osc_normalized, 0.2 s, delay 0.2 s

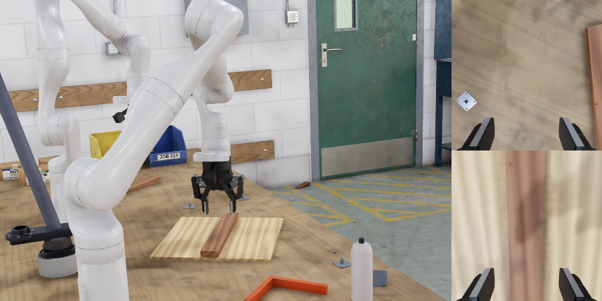R 420 30 87, 0 0 -100, -86 50 0, 62. L 317 455 191, 0 -1 -100, -39 92 -1, 62. Camera -75 -1509 584, 31 93 -21, 94 -33 -5

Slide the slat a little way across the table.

[0.000, 0.000, 0.000, 0.000, 0.000, 0.000, -0.46, -0.089, 0.235, -0.090, 0.004, 0.002, 0.086, -0.46]
